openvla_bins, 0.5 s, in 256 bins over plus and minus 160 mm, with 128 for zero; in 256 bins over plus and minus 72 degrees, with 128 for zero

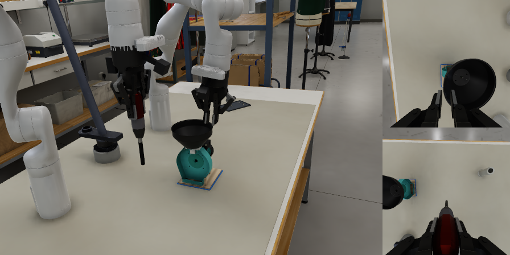R -131 -49 779, 6 91 40, -40 39 -83, 30. L 59 -34 976, -7 89 45, -91 -24 34, 16. Camera 605, -6 -92 -39

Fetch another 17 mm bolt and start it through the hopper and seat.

128 128 128 128 128 128 0 129 119 128 128 126 127 48
